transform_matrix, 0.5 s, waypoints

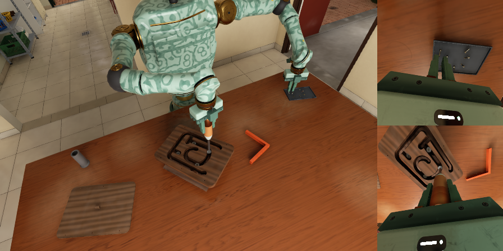R 548 -76 246, 0 0 -100, -20 98 0, 34. L 341 531 38, 0 0 -100, 43 90 1, 10. Base. Camera 1014 -264 840, -64 16 -75, 37 92 -11
right matrix: -0.979 -0.204 -0.001 0.548 -0.204 0.979 -0.002 -0.076 0.002 -0.002 -1.000 0.246; gripper: 0.034
left matrix: -0.902 0.433 0.003 0.341 0.433 0.902 0.004 0.531 -0.001 0.005 -1.000 0.038; gripper: 0.010
base: 0.000 0.000 0.000

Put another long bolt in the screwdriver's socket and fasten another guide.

right matrix: -0.979 -0.203 -0.003 0.546 -0.203 0.979 -0.001 -0.075 0.003 0.000 -1.000 0.245; gripper: 0.024
left matrix: -0.902 0.432 0.003 0.341 0.432 0.902 0.004 0.531 -0.001 0.005 -1.000 0.038
